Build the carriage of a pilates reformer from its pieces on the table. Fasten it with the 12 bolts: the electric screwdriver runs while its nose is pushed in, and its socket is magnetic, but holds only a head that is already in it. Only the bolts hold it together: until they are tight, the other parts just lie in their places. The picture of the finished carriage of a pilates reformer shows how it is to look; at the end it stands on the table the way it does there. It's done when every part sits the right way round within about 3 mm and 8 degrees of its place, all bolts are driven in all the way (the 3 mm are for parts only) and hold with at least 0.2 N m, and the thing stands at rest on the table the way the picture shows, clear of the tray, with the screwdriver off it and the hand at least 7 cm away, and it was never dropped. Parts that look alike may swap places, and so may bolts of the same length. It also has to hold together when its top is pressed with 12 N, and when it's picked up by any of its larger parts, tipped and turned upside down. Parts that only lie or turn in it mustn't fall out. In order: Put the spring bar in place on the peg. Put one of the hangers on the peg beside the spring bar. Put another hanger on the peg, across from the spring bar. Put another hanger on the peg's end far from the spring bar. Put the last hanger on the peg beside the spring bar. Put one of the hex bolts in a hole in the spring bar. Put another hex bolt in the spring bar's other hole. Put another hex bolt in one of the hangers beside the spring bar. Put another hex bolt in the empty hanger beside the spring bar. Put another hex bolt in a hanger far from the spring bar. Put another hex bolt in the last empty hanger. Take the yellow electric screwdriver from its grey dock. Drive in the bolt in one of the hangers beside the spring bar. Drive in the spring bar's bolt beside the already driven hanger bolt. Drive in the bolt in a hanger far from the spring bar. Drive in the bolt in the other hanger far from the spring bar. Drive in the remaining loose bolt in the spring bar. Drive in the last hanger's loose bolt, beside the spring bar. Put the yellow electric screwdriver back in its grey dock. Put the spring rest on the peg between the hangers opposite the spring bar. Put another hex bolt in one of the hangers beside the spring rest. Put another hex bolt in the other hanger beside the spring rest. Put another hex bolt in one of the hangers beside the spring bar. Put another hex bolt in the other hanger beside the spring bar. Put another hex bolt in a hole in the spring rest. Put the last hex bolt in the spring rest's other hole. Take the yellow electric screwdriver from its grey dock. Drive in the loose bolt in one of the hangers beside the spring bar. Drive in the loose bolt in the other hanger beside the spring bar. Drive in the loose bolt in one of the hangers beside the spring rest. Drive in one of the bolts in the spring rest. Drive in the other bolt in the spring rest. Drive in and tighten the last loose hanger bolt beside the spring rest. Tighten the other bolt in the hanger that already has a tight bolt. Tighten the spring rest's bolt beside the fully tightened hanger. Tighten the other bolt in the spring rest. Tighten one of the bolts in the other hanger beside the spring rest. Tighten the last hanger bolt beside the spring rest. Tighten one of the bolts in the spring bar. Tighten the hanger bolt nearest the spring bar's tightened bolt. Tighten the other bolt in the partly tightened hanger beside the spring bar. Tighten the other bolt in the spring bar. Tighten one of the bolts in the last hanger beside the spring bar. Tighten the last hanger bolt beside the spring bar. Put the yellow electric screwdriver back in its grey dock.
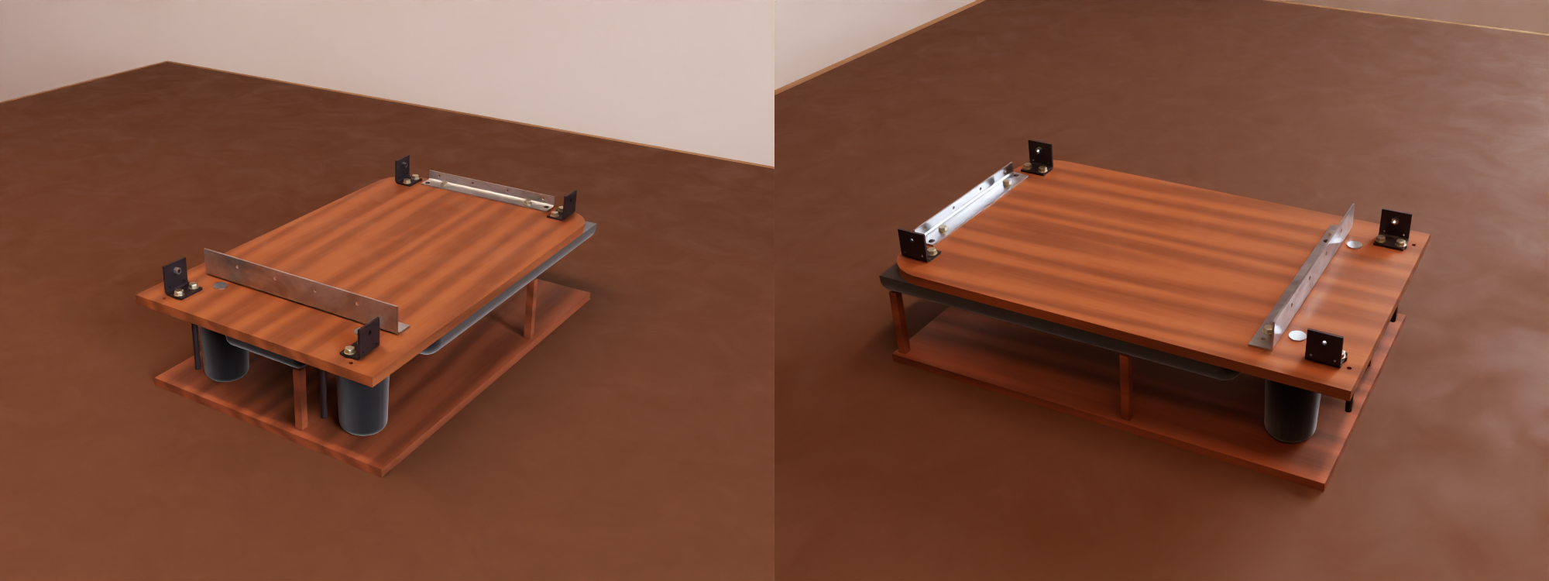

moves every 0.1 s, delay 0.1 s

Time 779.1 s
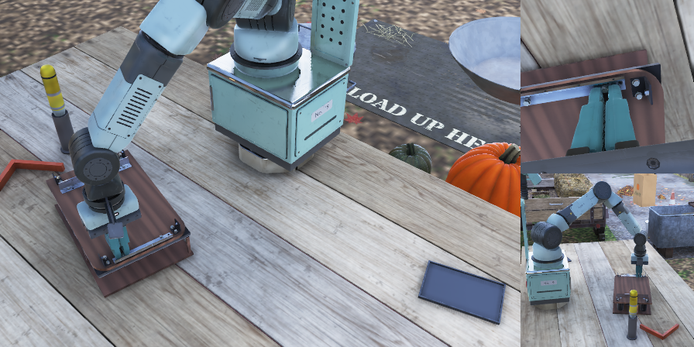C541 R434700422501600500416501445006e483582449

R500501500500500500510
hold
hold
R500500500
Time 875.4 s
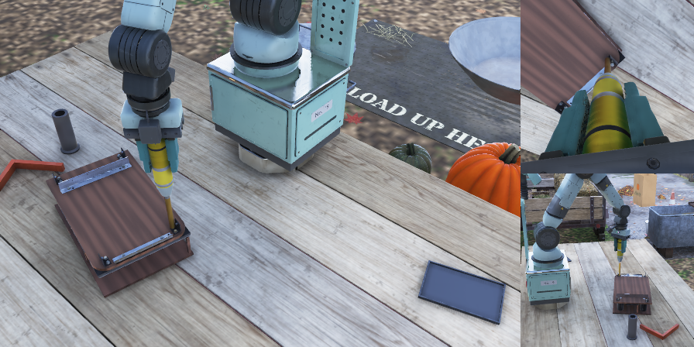C541 R456662438501600501600499500036e478545490

hold
hold
hold
R500504501
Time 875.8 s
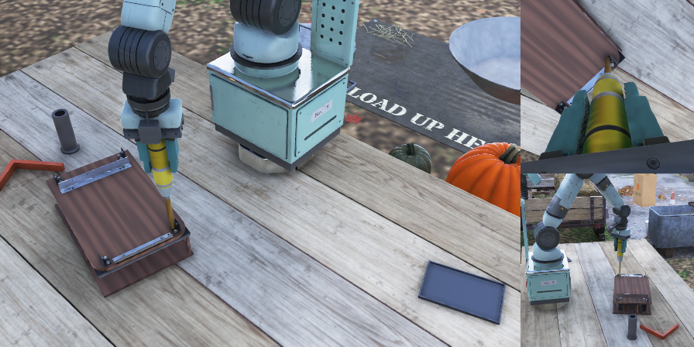C541 R456662438501600501600499500036e478545490

hold
hold
hold
hold
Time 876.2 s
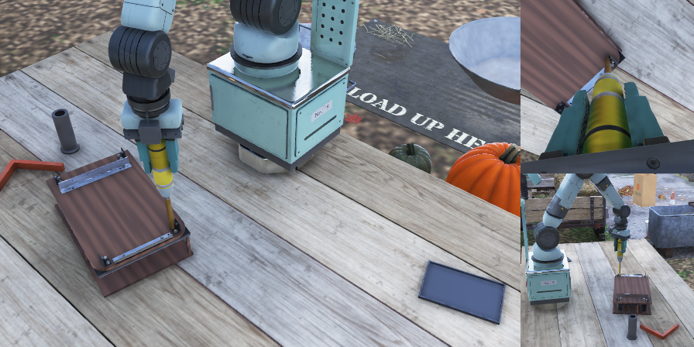C541 R456663438501600501600499500036e478545490

hold
hold
R500503500
hold
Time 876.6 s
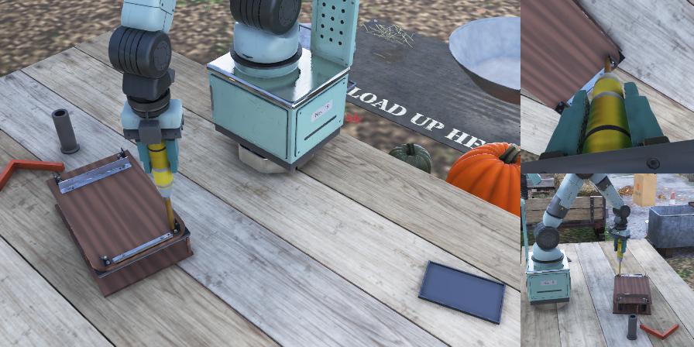C541 R456663438501600501600499500036e478545490

hold
R500504501
hold
hold
